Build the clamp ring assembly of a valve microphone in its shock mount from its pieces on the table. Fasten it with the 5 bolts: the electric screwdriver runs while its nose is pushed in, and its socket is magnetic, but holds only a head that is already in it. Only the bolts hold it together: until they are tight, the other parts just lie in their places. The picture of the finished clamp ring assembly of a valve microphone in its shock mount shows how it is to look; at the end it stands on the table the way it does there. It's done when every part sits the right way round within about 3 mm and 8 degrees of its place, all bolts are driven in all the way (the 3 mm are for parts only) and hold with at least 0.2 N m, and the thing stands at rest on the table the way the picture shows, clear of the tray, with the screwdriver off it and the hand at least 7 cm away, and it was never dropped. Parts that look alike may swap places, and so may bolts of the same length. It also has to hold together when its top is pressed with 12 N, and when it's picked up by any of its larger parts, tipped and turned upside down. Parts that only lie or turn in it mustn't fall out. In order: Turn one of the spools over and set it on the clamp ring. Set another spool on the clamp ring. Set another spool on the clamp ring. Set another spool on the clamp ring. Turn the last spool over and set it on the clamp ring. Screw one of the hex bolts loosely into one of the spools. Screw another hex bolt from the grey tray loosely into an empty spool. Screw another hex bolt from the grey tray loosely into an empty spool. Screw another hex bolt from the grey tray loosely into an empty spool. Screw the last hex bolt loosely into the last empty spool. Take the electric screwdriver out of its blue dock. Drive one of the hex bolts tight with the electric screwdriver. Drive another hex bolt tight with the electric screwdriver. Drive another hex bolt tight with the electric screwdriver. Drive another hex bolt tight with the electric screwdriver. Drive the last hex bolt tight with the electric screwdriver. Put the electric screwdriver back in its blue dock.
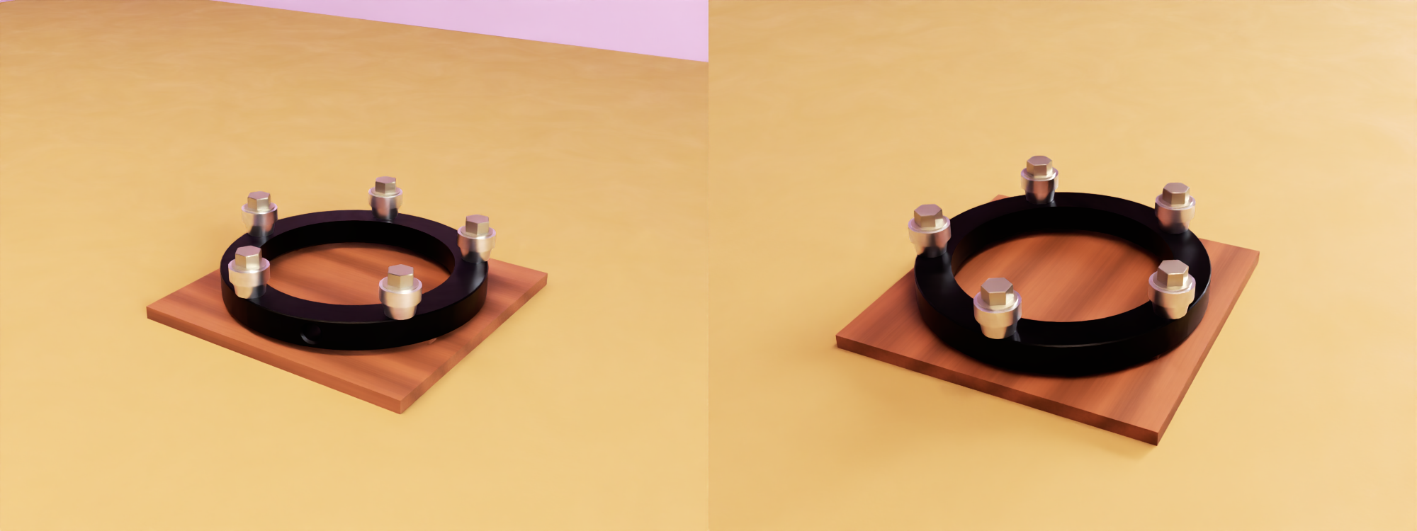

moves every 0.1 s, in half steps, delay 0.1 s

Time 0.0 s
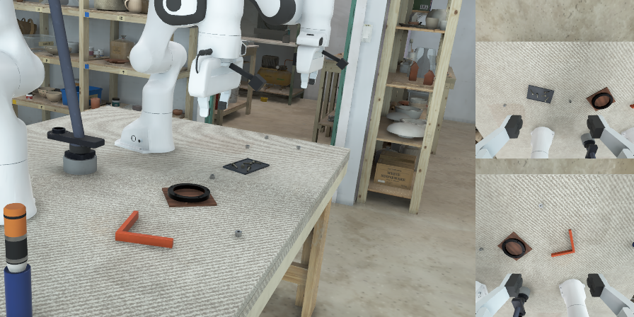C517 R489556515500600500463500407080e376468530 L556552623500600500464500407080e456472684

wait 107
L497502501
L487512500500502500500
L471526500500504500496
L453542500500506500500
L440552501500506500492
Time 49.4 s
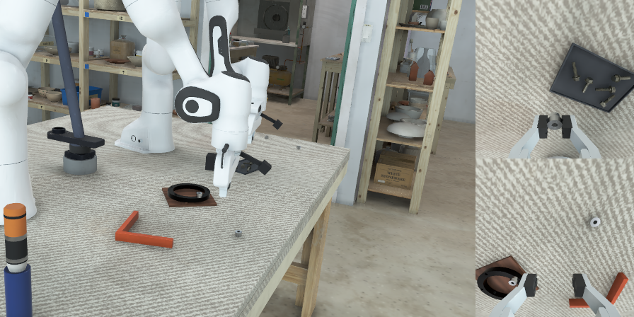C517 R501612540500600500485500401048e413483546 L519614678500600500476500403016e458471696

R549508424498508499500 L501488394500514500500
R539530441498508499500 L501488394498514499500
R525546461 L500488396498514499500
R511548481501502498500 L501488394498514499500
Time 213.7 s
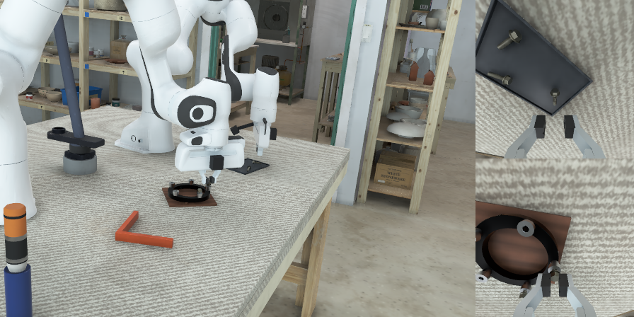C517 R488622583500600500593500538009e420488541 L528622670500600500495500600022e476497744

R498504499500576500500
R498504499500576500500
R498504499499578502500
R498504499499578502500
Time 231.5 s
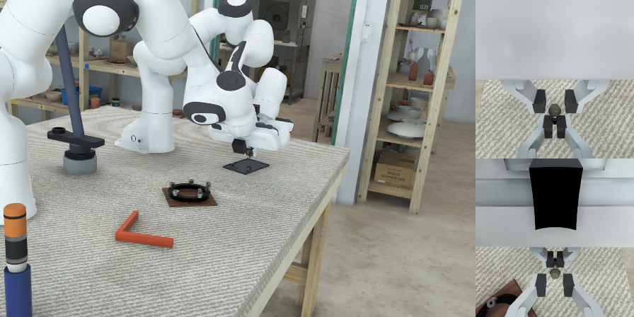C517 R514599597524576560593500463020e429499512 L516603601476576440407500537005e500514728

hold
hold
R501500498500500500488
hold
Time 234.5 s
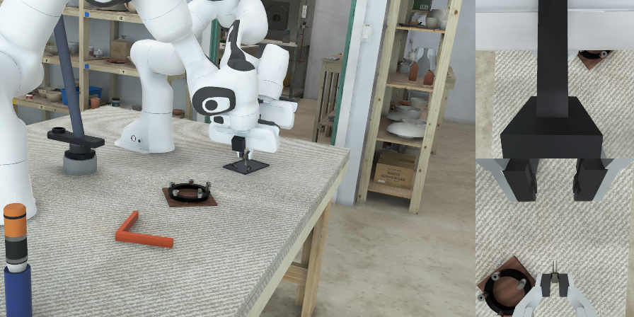C517 R512602591512594533593501463010e422489532 L519592610483589457407500536024e489499730

R494502493488500503500
R499500497495500502500
L500500500
hold
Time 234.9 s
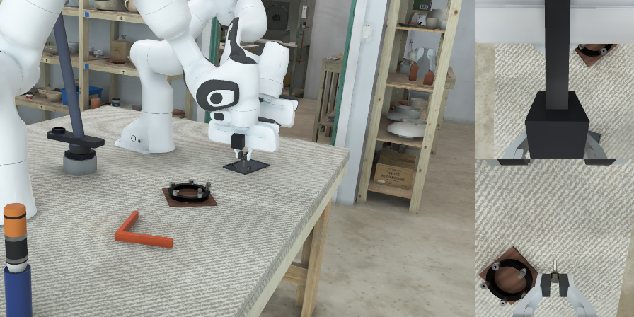C517 R511603589509597523593500463010e421488535 L520591611484590459407500536024e488498730

hold
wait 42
R495500497499492497500 L498502504500506496500
R487500494495480496500 L496506514500518491500
R478500490493464492500 L493512525501534483500
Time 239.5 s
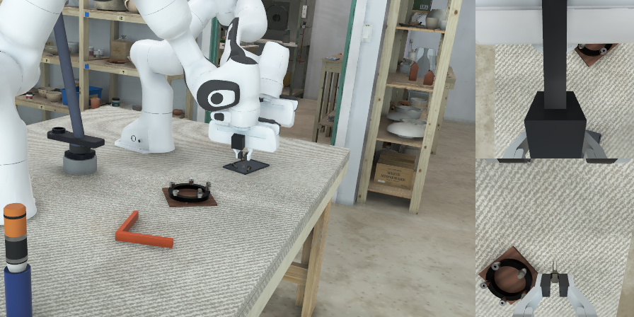C517 R510603589509597523594500465010e421488535 L519591611484590459407501538024e488498730

R467500487491444491500 L491518538502548477500
R457500480488430488500 L488522545502560472500
R453502478488424488500 L487526551505568471500
R453502478487422490500 L487526551505572469500
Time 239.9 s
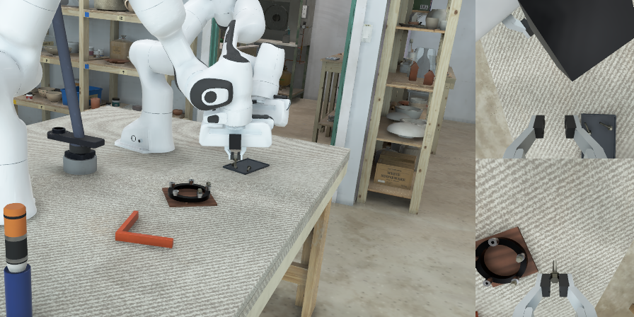C517 R504603586508598520600491503010e417485532 L517595618486593465426514566024e486499735

R453502478486422491500 L487526551506572472500
R452500480488420492500 L486526553507572475503
R451502477488420492500 L484528552508574477500e486512529
R451502477487420494500 L486526553510574478500
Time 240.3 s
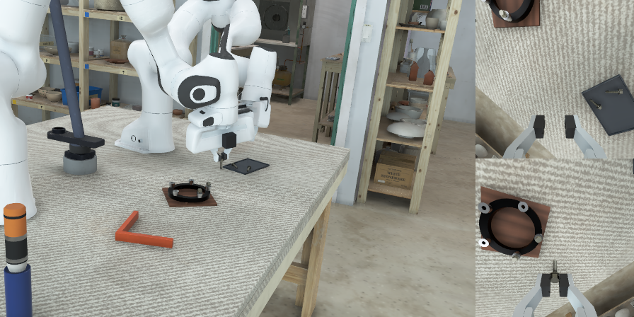C517 R495603582507599515584486553010e412481529 L515600628490596474468522592024e483501741

R450502479489420495500 L486526553509574480496
R453502478490420498500 L486526553510576483500
R453502478490420498500 L486526553511576485500
R453502478490420498500e471484502 L487528551512576488500
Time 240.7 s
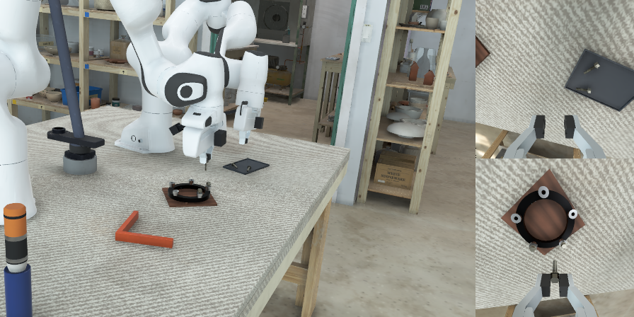C517 R483603577504599509531490595010e407478526 L511606641495599486533515593023e479502746

R453504478490420498500 L486532553514574489500
R453506478491420500500 L486538549513568491500
R453510478490420502500 L488546539510556493500e505506503
R458520480492430503500 L493548525508536497503
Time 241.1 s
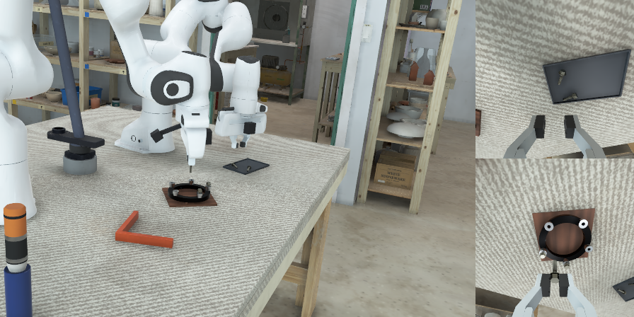C517 R473604572502600504471497596010e400475526 L509613651499600497578503562023e476502749

R467534485495446502500 L495542511504516500500
R480542491496468503500 L499528502
R490540498499486502500 L500514500500498500496
R498528499
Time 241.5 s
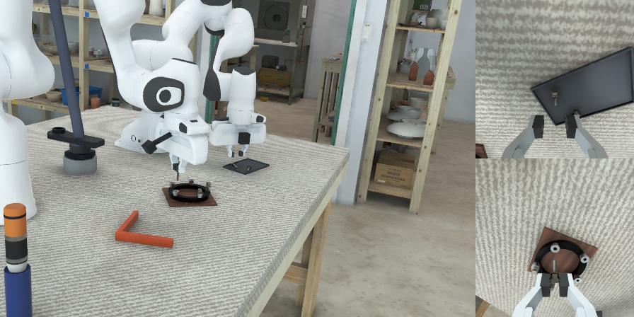C517 R466610569500600500435500576010e402476524 L507622655499600500588500548026e480505748

hold
R500502500 L500498500500500500500
hold
hold
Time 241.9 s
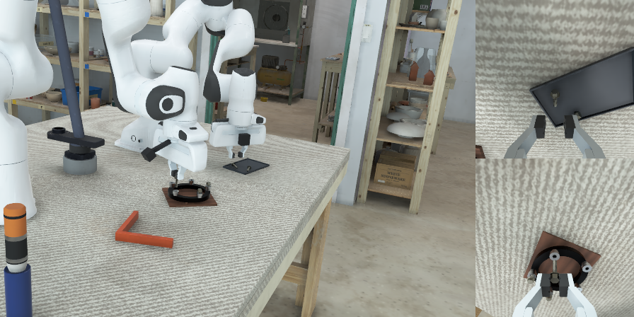C517 R466614569500600500434500575010e406478523 L507622655500600500587500548022e480505747

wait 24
R500504500
R499508502
R499510502
R500510500
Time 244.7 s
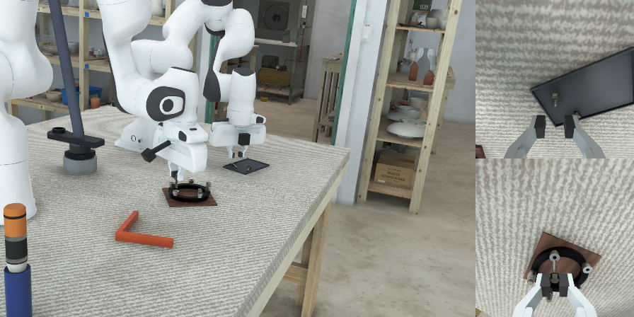C517 R466615569499600500434499575010e407478522 L507622655500600500587500548022e480505747

R503508499
hold
R502502501
R498502504
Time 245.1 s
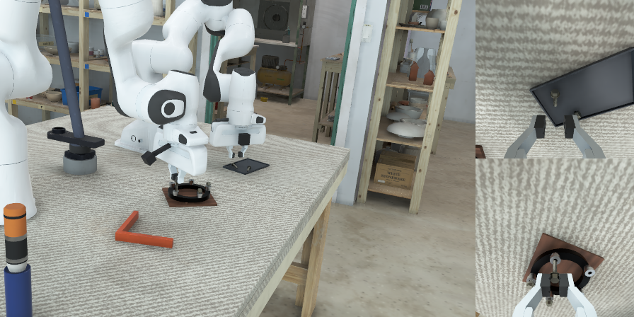C517 R466617569499600500434499575010e408479522 L507622655500600500587500548022e480505747

hold
R497500501
R496500498
R497502496
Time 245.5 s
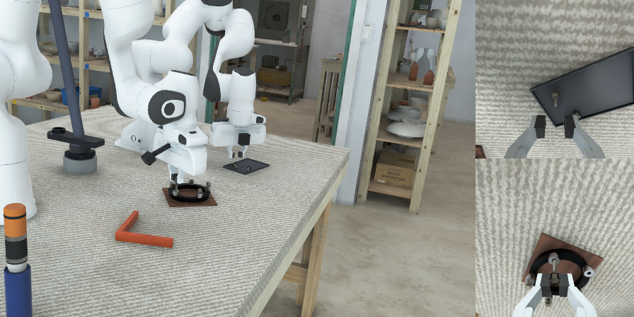C517 R466617569500600500434500575010e409479522 L507622655500600500587500548022e480505747

hold
R502502496
R504502497
R504502500
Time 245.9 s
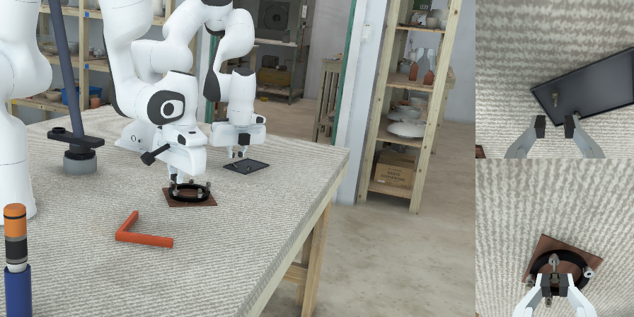C517 R466617569500600500434499575010e408479522 L507622655500600500587500548022e480505747

R503502504
hold
R497504501
R498506499
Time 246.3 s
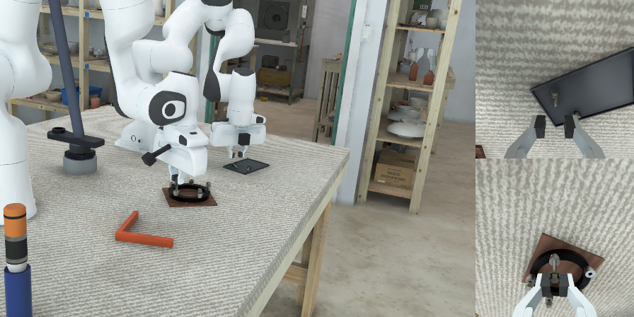C517 R466617569500600500434500575010e409480522 L507622655500600500587500548022e480505747

R498508499
R500508500
R499508502
R500504500
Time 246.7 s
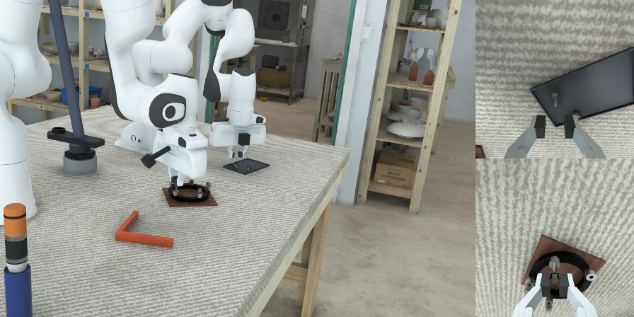C517 R466619569500600500434500575010e411480522 L507622655500600500587500548022e480505747

hold
hold
hold
hold
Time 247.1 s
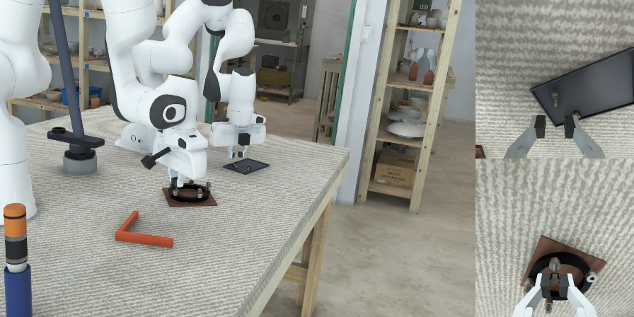C517 R466619569500600500434499575010e411481522 L507622655500600500587500548022e480505747

hold
hold
hold
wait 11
R500504500
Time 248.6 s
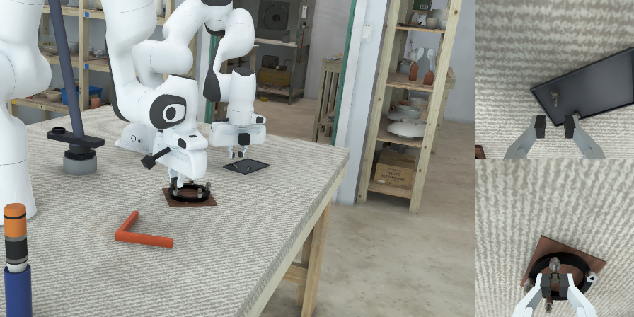C517 R466619569500600500434500575010e411481522 L507622655500600500587500548022e480505747

R500508500
R498510499
R500510500
R500510500
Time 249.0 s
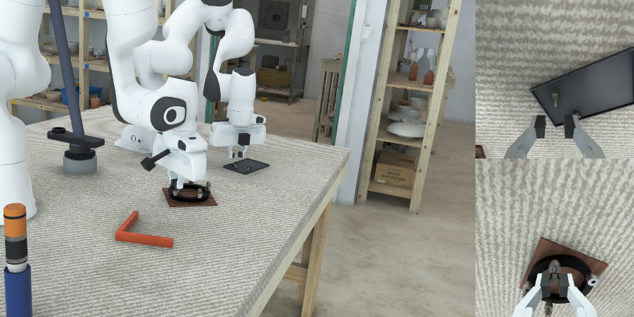C517 R466621569500600500434500575010e412482522 L507622655500600500587500548022e480505747

R500510500
R500508500
R500506500
R500504500
R500502500
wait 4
Re504504491
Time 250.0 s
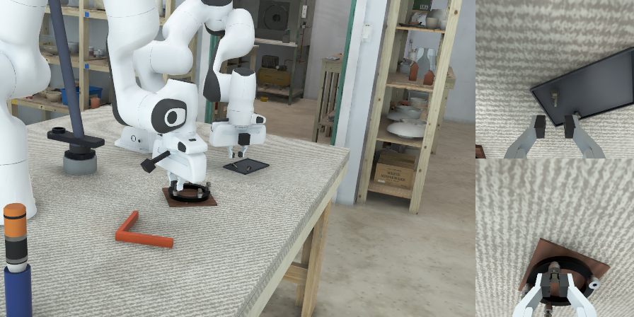C517 R466622569500600500434500575010e413482522 L507622655500600500587500548022e480505747

hold
hold
hold
hold
hold
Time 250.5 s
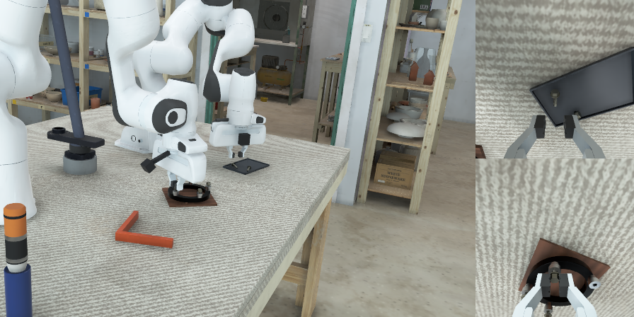C517 R466622569500600500434500575010e414483521 L507622655500600500587500548022e480505747

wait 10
R500504500500508500500
R500502500500536500500
R500502500500564500500
R500502500500576500500
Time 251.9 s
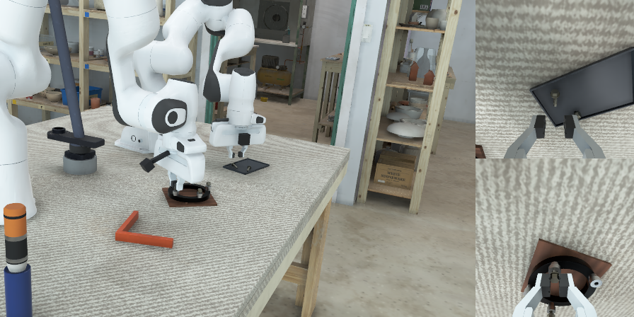C517 R466622569500600500443500582010e413482521 L507622655500600500587500548022e480505747

R500502500500578500500
R500504500500578500500
R500502500498578499500
R500502500498578499500
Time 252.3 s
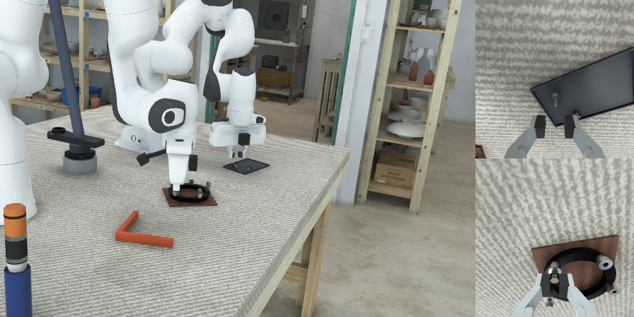C517 R466622569499600500496499600010e412481525 L507622655500600500587500548022e480505747

R500502500500578500500
R498504499500578500500
R498504499500578500500
R500502500500578500500
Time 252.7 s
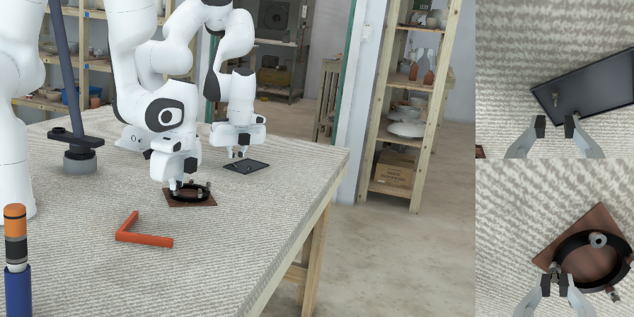C517 R466622569500600500552500585010e411480530 L507622655500600500587500548022e480505747

R500502500500578500500
R500502500499576502500
R498504499499576502500
R498504499500578500500
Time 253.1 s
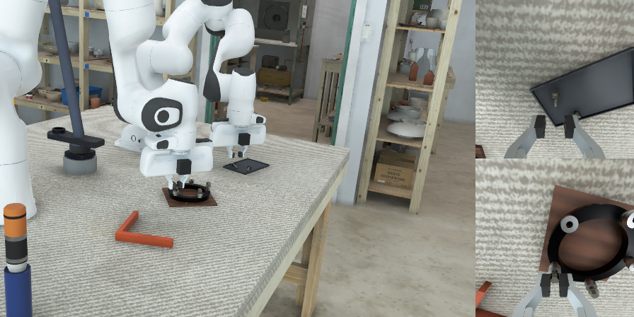C517 R466622569500600500590500543010e410480533 L507622655500600500587500548022e480505747

R498502499500578500500
R498502499500578500500
R500504500499578502500
R500504500499578502500
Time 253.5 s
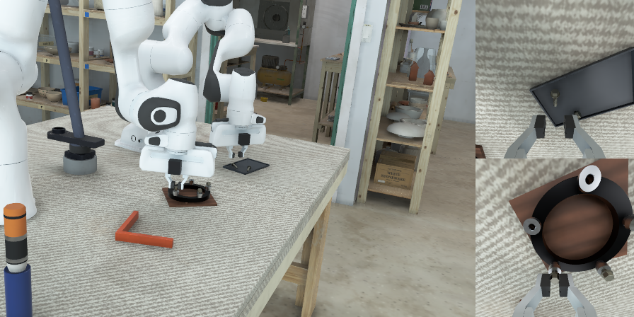C517 R466622569500600501599500486010e409479536 L507622655500600500587500548022e480505747

R498504499500576500500
R498504499500576500500
R498504499499578502500
R500504500499578502500
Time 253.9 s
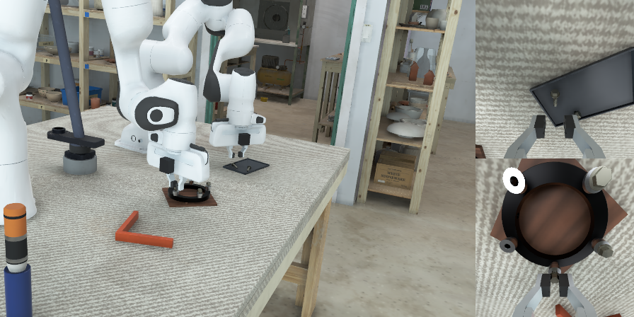C517 R466622569500600501575501434010e408479540 L507622655500600500587500548022e480505747

R498504499500576500500
R498504499500576500500
R498504499499578502500
R500504500499578502500
